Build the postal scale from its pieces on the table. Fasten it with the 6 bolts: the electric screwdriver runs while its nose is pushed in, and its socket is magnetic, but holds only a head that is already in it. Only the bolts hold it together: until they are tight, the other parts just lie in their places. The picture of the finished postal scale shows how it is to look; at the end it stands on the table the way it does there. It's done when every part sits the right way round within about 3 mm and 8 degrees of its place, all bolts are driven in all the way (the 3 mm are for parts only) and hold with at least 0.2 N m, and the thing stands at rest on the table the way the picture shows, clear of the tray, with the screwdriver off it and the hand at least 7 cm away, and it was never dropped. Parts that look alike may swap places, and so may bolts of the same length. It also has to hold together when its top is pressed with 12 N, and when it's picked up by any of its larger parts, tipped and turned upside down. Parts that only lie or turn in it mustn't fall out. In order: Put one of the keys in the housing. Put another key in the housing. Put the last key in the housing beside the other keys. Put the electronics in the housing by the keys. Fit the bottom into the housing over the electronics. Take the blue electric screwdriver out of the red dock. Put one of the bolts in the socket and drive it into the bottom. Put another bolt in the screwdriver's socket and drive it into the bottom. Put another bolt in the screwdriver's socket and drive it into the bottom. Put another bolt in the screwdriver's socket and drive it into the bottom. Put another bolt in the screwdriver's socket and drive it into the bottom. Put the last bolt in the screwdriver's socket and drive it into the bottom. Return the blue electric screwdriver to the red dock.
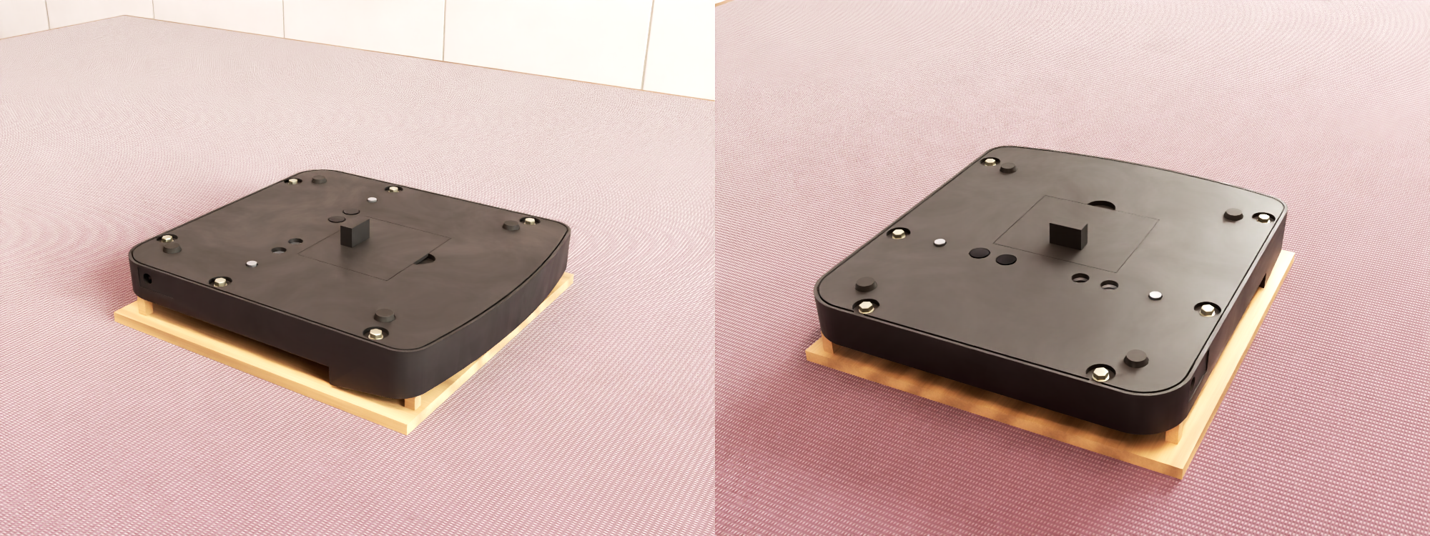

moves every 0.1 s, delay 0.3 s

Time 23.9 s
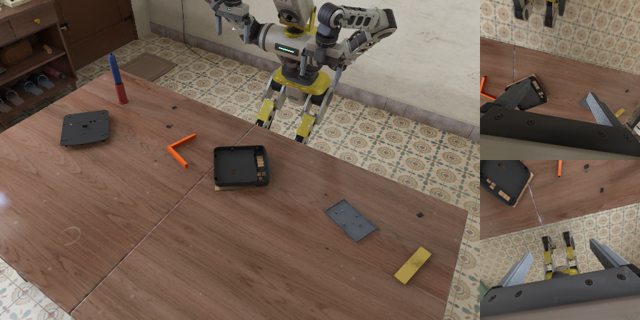C544 R496656573500600500416500554110e475635633 L570665517500600500584500446110e626633556

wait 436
R500496500 L500496500
R500490500e500490500 L500490500e500490500
R500483500e499481501 L500482500e501481500
R500477500e498475501 L500477500e501475500
R500473500e499472500 L500473500e501472500
R500469500e499468500 L500470500e501468499
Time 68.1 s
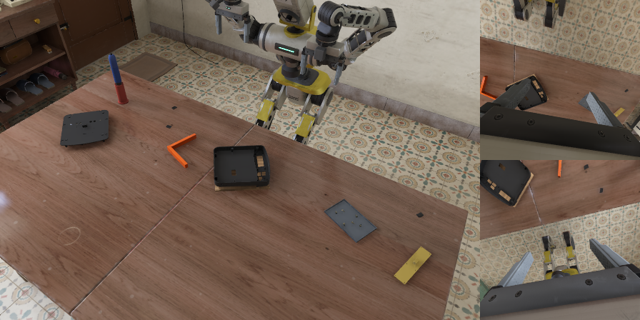C544 R496653573500600500416500554110e476630633 L570661517500600500584500446110e626629556

R500468500e497465500 L500468500e502465498
R500468500e494463500 L500468500e504463497
R500471499e491464499 L500471500e505461496
R501474499e488466498 L499475499e505461497
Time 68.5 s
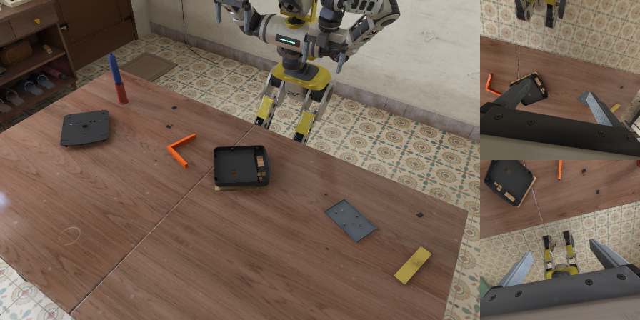C544 R496638573500600499416501554110e477619633 L570647517499600500584500446110e625618557

R500479500e486470498 L499480499e506464497
R500486500e485477498 L499486499e506469497
R500494499e487485498 L499493500e506478497
hold
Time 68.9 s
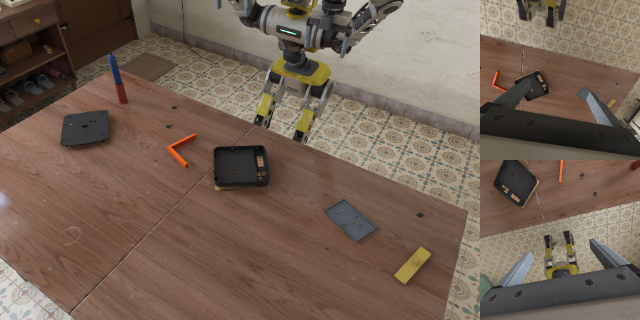C544 R496627573500600499416501554110e479608634 L570636517499600499584500446110e625608557

hold
hold
hold
L500499500
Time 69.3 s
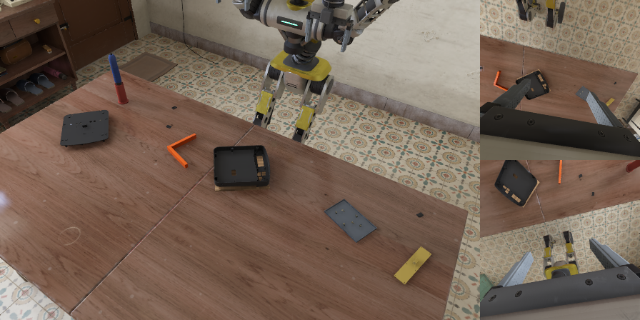C544 R496626573500600500416500554110e476604633 L570634517500600500584500446110e626603556

R500499500
hold
B500500502
R502500499500499500500 L503500500500499500500 B500500509
R505500495500498500500 L509500500500498500500 B499500519
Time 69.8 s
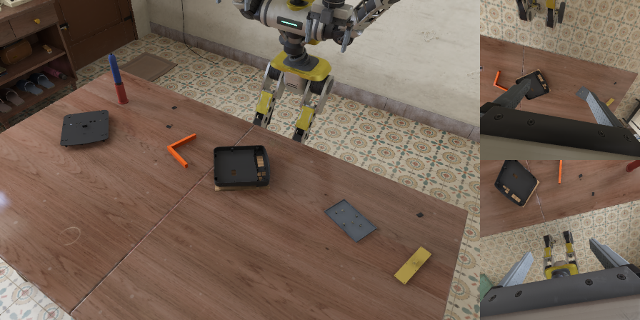C544 R496626573500600500416500554110e476604633 L570634517500600500584500446110e626603556

R509500491500497500500 L516500500500497500500 B498500531
R513500489500496500500 L520500501500496500500 B497500542
R514500489500495500500 L522500502500495500500 B497500552
R513500490500495500500 L520500503500495500500 B496500560
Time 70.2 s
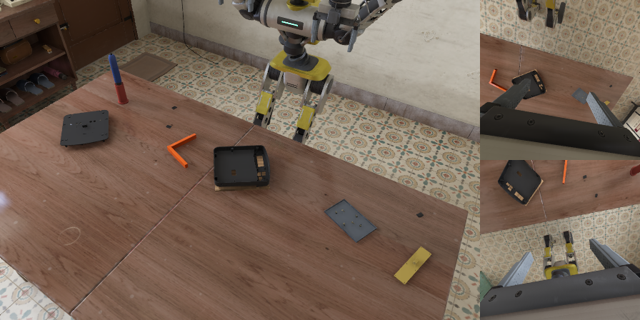C544 R502626567500600500412500547110e478604626 L581634518500600500588500453110e634603561

R512500492500496500500 L517499504500496500500 B496500567
R511499494500497500500 L515499505500497500500 B496499572
R509499495499497500500 L512500505500497500500 B496499575
R506500497 L508500504 B495500577
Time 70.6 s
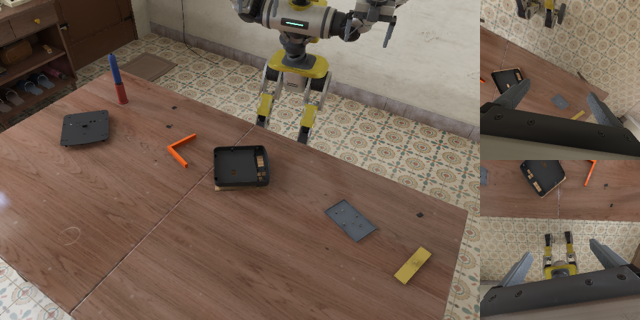C544 R524626554500600500403500524110e489605608 L612634525500600500597500476110e654605578

R504500499500499500500 L505499503500499500500 B495500577
L503500501 B496500575
R499500500 L499500499 B496500571
R495501500 L495500497 B496500566
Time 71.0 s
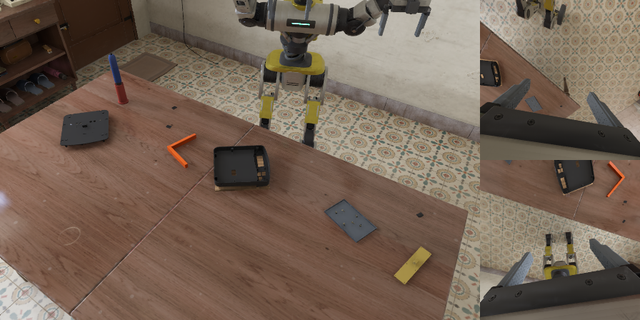C544 R549625547500600500400500498110e503605590 L642634543500600500600500502110e670606604

R493500501500502500500 L493499495500502500500 B497499559
R490500501500503500500 L491499492500503500500 B497499550
R487500499500504500500 L489500489501503500500 B498500541
R486500500500504500500e485497502 L488500488500504499500 B498500530
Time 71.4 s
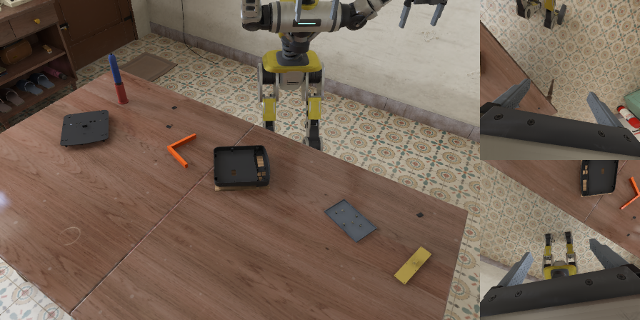C544 R569625546500600500402500478110e514605579 L660634560500600499598501522110e676605625

R485500500500504500500 L487500486500505500500 B499500519
R483500500500505500500 L485500485500505500500 B500500508
R484500500500504500500 L486501486500504500500 B507500507
B519500516
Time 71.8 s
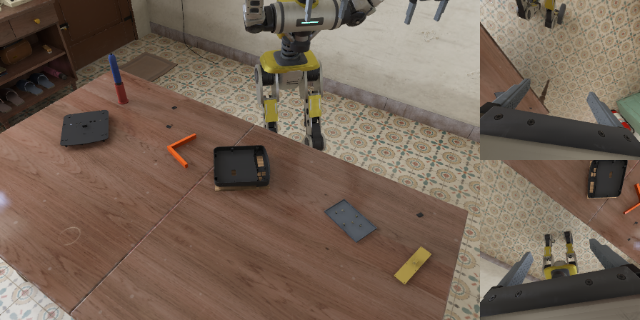C544 R572626547500600500403500474110e515604575 L664634564500600500597500525110e674603631

R504500498500499500500 L504500501500499500500 B533501529
R513501497500497500500 L512501508500497500500 B545502539
R515501499500496500500 L513501512500496500500 B554502546
R513500500500496500500 L509501512500496500500 B559503551
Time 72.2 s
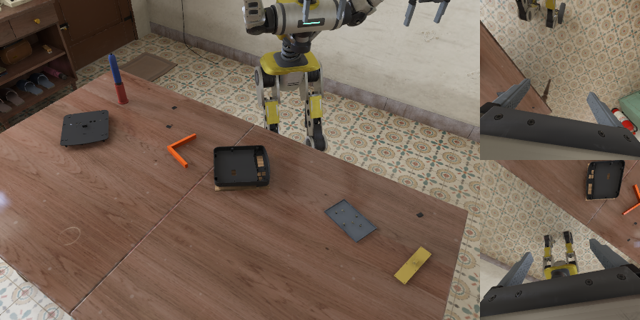C544 R575625540500600499404500473110e517604565 L666634558500600500596500527110e675603626

R509500500501497500500 L505500509500497500500 B561503553
R506501501 L504500506 B559503552
B554503548
R498499501 L499499499 B547502542
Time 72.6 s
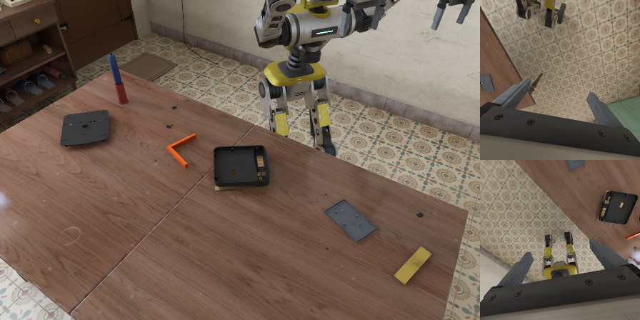C544 R607625516500600500413500452110e542604534 L692634554500600499588500548110e686604623

R494499500499502500500 L497499494500501500500 B537501533
R489499498499503500500 L494500488500503500500 B525501522
R485499496500504500500 L491499485500505500500 B511500510
R484499497500505500500 L491499484500505500500
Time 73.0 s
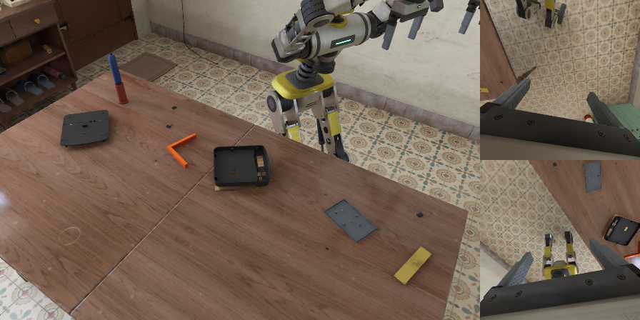C544 R627626502500600500418500443110e562604511 L707634548500600500582500557110e694604617

R485499497500504499500 L491499485500504500500
R491500498500502499500 L495500490
R497501498500501500500e496498502 L500501495500501500500
R499500500500501501500 L500500498
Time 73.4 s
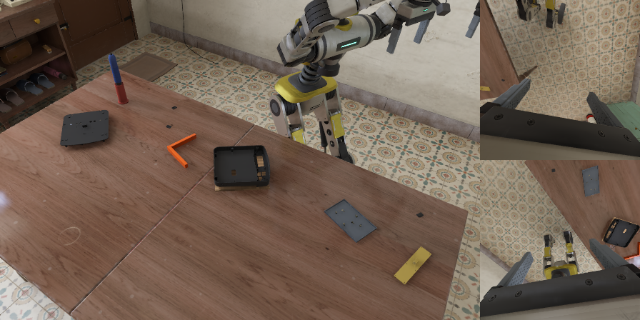C544 R622625499500600500415500447110e559605506 L704634542500600500585500553110e693602610

hold
R500500500500500500500
hold
hold
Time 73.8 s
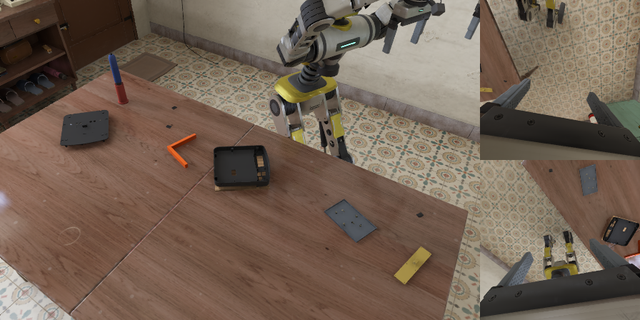C544 R621625499500600500414500448110e558604507 L704634541500600500585500552110e693602608

hold
hold
R499500500 L499500499 B501500495
R495500499500501500500 L497500494500501500500e504504494 B504500485
R490500496500503500500 L494500487500503500500e508509486 B507500473
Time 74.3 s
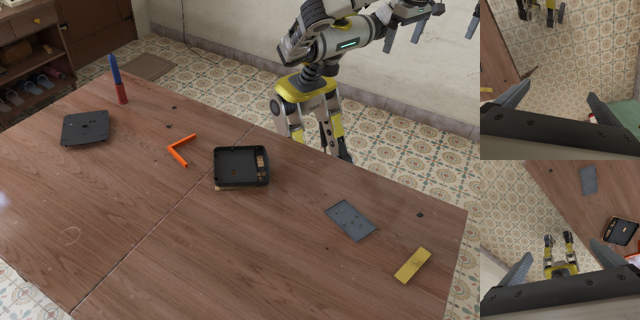C544 R621626499500600500415500448110e558604507 L704634541500600500585500552110e693602608

R486500494500505500500 L492501483500505500500e510513481 B510500462
R484500496500505500500 L490501482501505500500e511515477 B512499452
R483500498500505500500 L489500483500504500500e511519474 B514499443
R484501498500504500500e485499503 L493506487502502499500e510521476 B516499436
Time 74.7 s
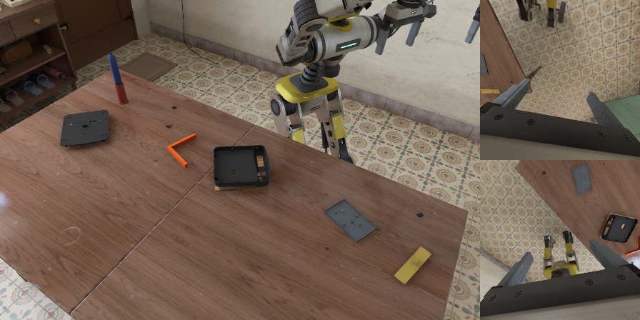C544 R612626494500600500409500458110e549605507 L698634526500600500591500542110e697606593

R487500499500503500500 L501516492504500498500 B518499430
R490499500500503500500 L505518495504499498500 B519499426
R491500501500503500500 L503515497503499498500 B519499423
R494500501 L502510498502499498500e502506496 B519498422
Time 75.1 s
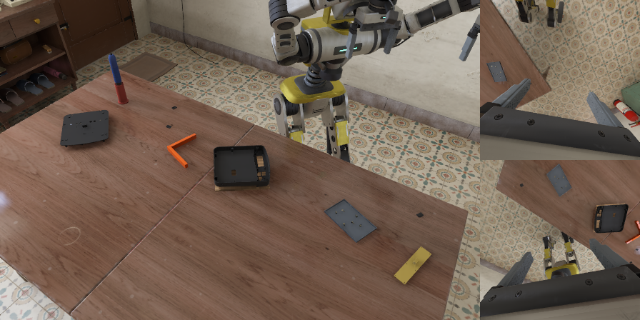C544 R588626486500600500402500482110e530604512 L683637495502600503598498520110e700613556

R497500501 L501506499 B519498424
R499500500 L500501500 B518499427
R503500499 L499495502499501501500 B517499432
R506499499500499500500 L499489504498501502500 B515499438
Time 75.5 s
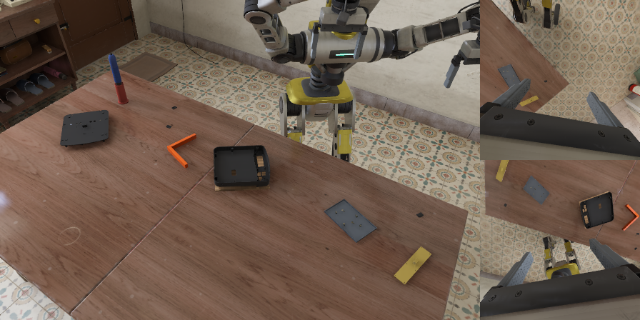C544 R564626483500600499400500509110e513605522 L661642468505600506600495498110e692615522

R507500497501498500500 L498486504497501503500 B513499446
R509500496501497500500 L497482506497501504500 B511500455
R512500494500496500500 L502484508498501504500e503485516 B509500466
R514500493499495500500 L512492507499498502500e506479525 B506500477
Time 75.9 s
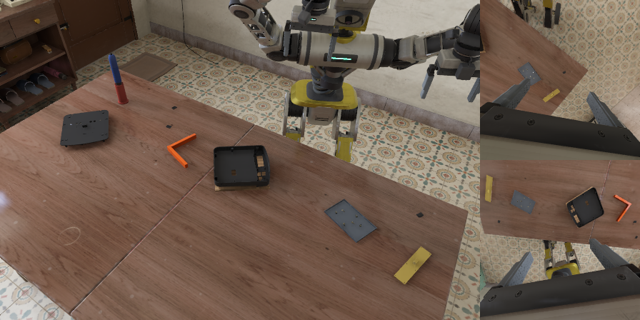C544 R547626483500600500404500526110e505605531 L638638452504600502597497478110e679614500

R515500492499495500500 L519498507500496501500e509482526 B503500488
R515499492500495501500 L521500507500495500500e511488522
R513500493500496501500 L519500506500495500500e509492517
R509500495500497500500 L512500504e505494513
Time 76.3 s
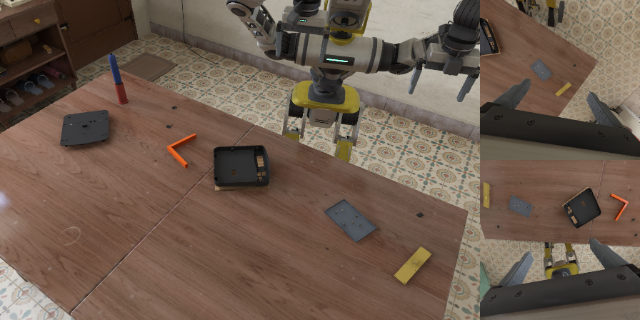C544 R545626481501600500404501527110e506604532 L632634449500600500596500473110e676607500

R504500498 L505500502500499500500
R501500499 L502500501e496491509
hold
L500499500
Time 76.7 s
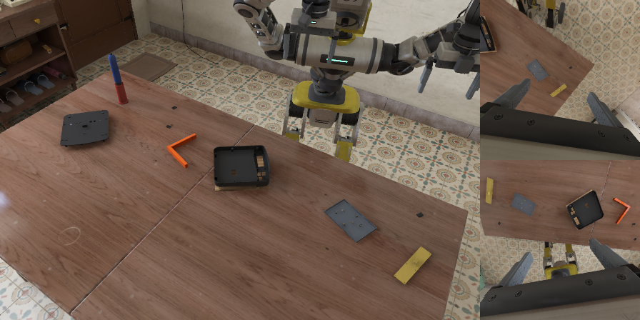C544 R550625479500600500403500523110e510604529 L638634451500600500597500477110e678604505

R500500500
hold
hold
hold
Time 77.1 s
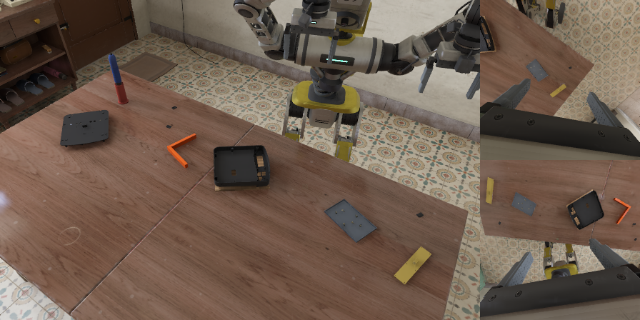C544 R550626479500600500403500523110e510604529 L638634451500600500597500477110e677602507

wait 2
L501501499499499500500
L502501496497498500500
L504501493495497500500
L506502490493495500500
L507503488491494500500
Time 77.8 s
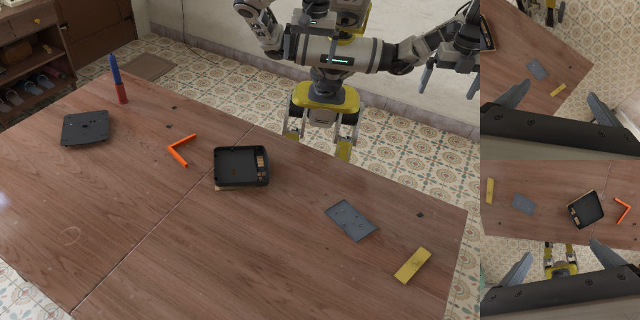C544 R550626479500600500403500523110e510604529 L639634450500600497598499479110e678602507

L508503485489493501500e512505503
L509501482487493501500
L510500479485492502500
L510499478483492503500e516507506
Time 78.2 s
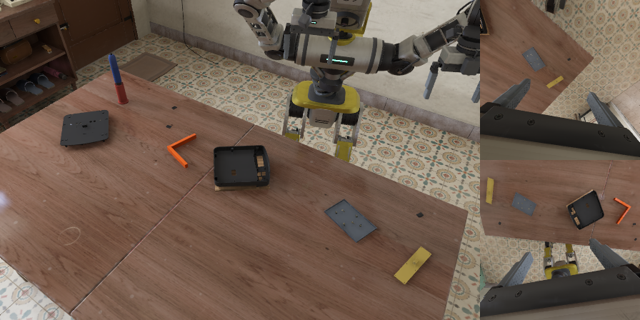C544 R550626479500600500403500523110e510604529 L642635445500599485599498487110e681603509

L510496477480492504500
L510493475478492505500e519510508
L509489475477493506500
L507484476475495508500
